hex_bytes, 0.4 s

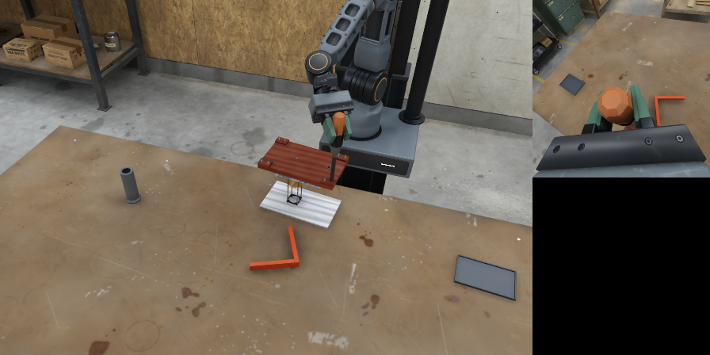R 177 641 915, 22 49 -85, -97 0 -25, 29. Base. Camera 979, 0 65 76, 100 0 0

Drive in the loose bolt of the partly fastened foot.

7F27FF800800800800FFF800800800
